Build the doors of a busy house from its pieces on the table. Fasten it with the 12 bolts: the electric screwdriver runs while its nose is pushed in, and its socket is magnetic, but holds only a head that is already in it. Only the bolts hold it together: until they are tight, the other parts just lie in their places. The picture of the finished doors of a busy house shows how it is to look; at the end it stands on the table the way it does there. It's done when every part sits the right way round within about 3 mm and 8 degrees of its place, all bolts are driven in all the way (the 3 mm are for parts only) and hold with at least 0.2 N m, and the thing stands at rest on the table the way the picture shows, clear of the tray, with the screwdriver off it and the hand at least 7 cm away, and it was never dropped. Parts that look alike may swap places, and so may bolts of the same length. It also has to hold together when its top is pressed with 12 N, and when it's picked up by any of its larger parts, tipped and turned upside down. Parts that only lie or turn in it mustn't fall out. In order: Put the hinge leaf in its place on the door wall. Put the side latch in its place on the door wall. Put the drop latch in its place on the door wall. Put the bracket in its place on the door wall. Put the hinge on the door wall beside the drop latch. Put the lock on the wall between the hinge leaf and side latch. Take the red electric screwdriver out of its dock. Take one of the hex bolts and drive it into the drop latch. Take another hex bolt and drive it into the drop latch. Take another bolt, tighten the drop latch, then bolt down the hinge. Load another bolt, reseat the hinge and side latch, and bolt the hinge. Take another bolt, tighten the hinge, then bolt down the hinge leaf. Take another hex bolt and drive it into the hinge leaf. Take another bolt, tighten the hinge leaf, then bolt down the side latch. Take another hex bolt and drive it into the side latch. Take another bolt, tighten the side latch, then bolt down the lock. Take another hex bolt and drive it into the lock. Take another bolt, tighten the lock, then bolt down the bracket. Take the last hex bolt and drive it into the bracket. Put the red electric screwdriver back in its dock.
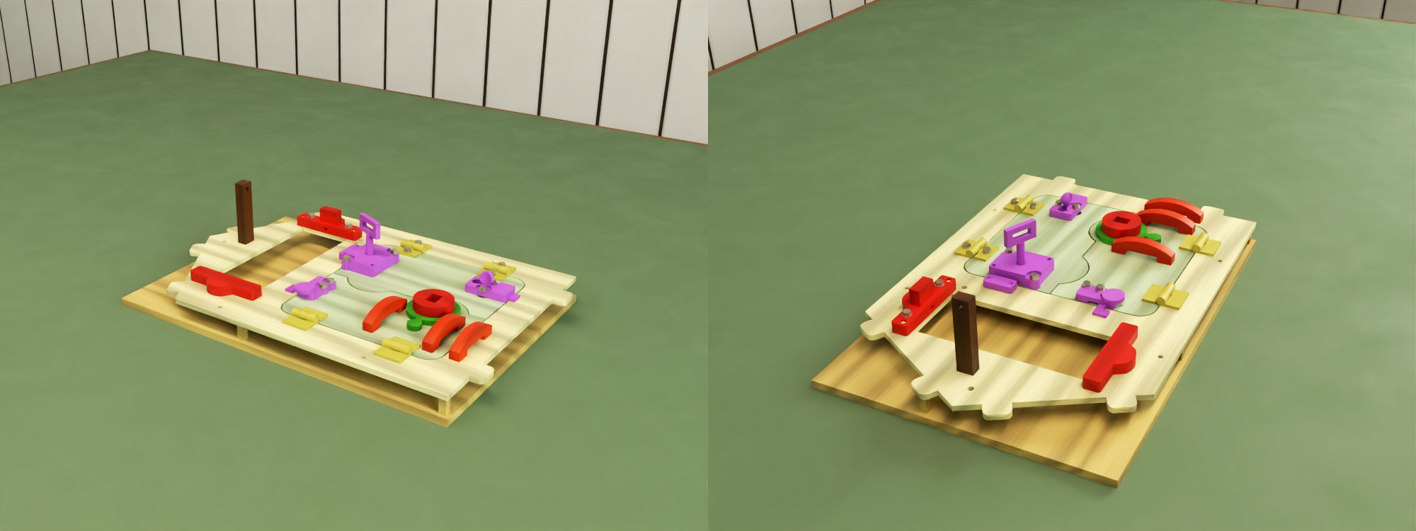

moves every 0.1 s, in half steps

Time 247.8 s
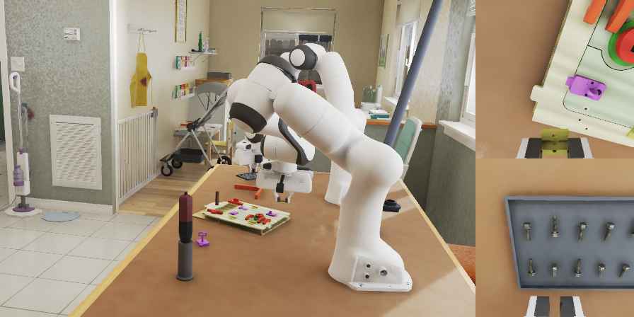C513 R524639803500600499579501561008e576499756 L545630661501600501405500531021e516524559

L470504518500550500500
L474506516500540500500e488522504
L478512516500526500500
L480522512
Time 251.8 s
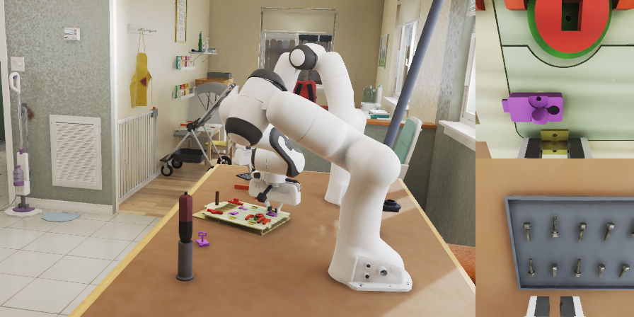C513 R524639803500600499579501561008e576499756 L539642665501600502417500556021e512534563

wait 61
L500502500500500500515
L500502500500500500508
hold
hold
hold
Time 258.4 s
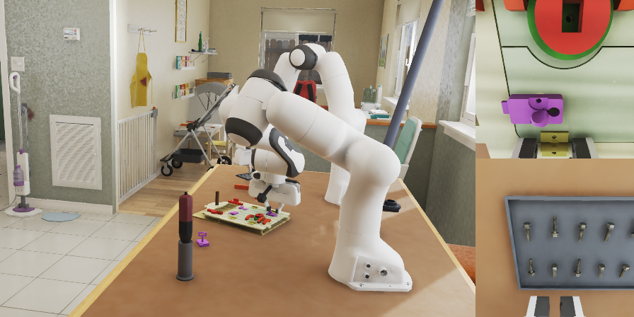C513 R524639803500600499579501561008e576499756 L539642665501600502417500556029e512534563

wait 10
L500498500
L500484498
L500464496500500500491
L492450490e508476470
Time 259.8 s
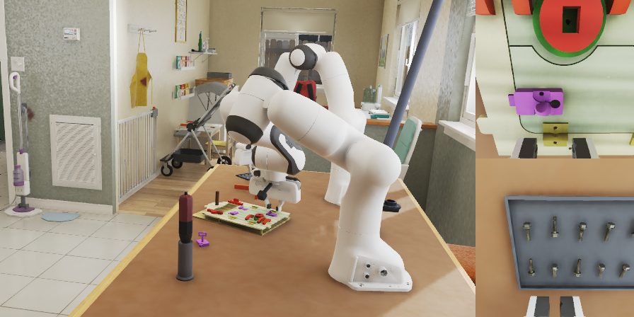C513 R524639803500600499579501561008e576499756 L539638664501600502417500556029e513532562

L486444482500496500500
L482462478498474500500
L484482480498450498500
L484496480500438498500
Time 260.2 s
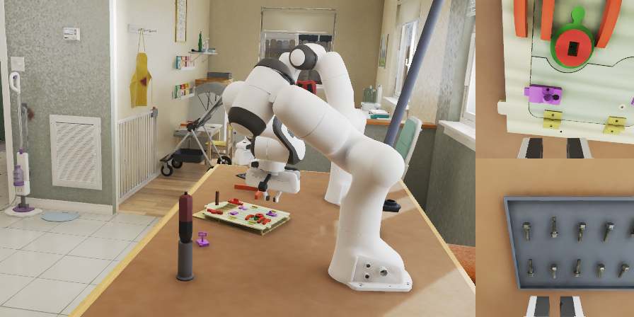C513 R524639803500600499579501561008e576499756 L535630660501600502408500539020e515526555

L480498478500436500500e506486480
L478498478498438500500
L476496476498438500500
L476496476500438500500
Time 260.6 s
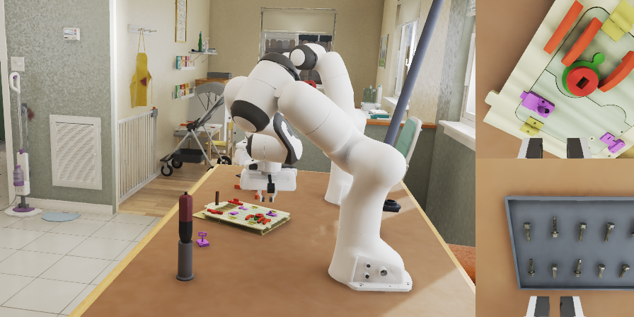C513 R524639803500600499579501561008e576499756 L531629655500600501400500491020e517522551

L474498474500438500500
L474500472500438498500e510486478
L474498470500438498500
L474496470500438500500
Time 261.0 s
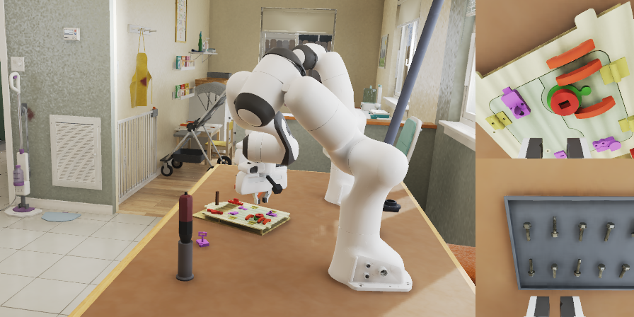C513 R524639803500600499579501561008e576499756 L525629649500600502416501446020e520518546

L474496472498440500500e514482482
L474498472498438500500
L474498472500438500500
L474496474500438500500
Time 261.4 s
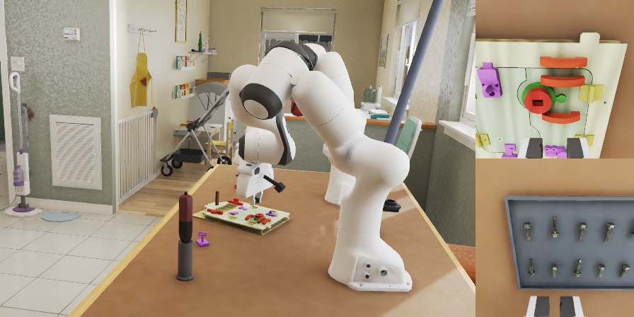C513 R524639803500600499579501561008e576499756 L519628643499600501450501413020e523514543

L476494474500438500500
L476496474498440500500e516484488
L474498472498438500500
L472500472500438500500
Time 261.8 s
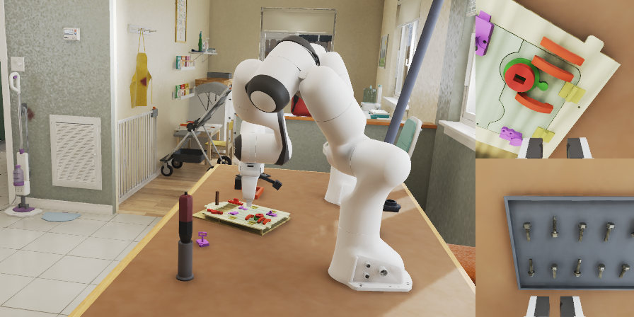C513 R524639803500600499579501561008e576499756 L515627638499600500490500401020e527509541

L474498472500438500500
L474498472500438500500
L474496472500440500500
L474498470498440500500e516486494
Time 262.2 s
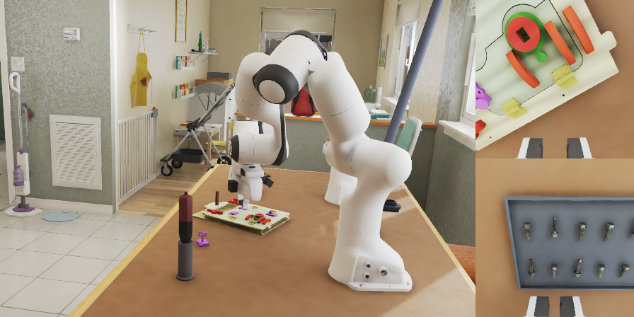C513 R524639803500600499579501561008e576499756 L508627630499600500543500410020e532505540

L474498472498438500500
L474498472500438500500
L474496472500438500500
L474496472500438500500
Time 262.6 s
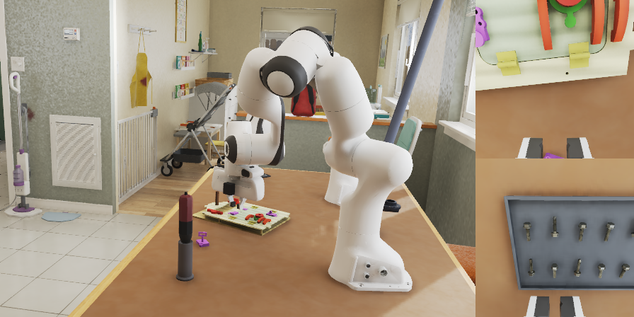C513 R524639803500600499579501561008e576499756 L503626624500600499580500440020e535502540

L474494472500438500500
L474494470500438500500
L476496468498440500500e518486502
L476498470498440500500
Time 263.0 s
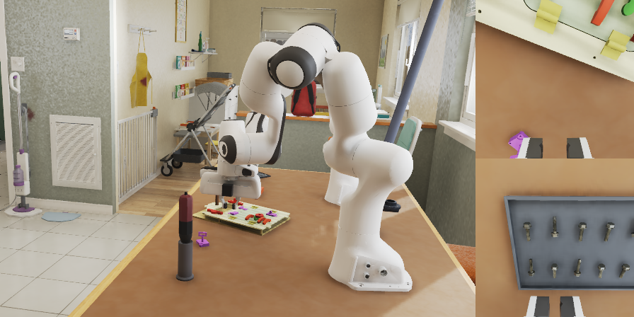C513 R524639803500600499579501561008e576499756 L498625618500600499599500483020e540498541

L476498472500438502500
L476496474500438502500
L476498472500438500500
L476498470498438500500
